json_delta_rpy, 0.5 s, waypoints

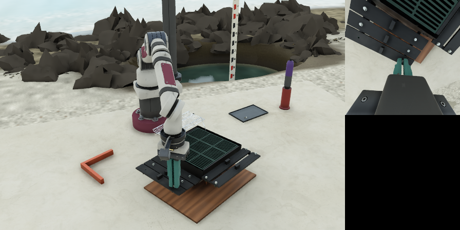R 529 -64 95, 0 0 -100, 61 79 0, 5. Camera 1349 -300 773, -85 24 -47, 29 96 -3

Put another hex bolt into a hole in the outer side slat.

{"arm": {"position": {"x": 0.0, "y": 0.0, "z": -4.0}, "grip": 0.00}}
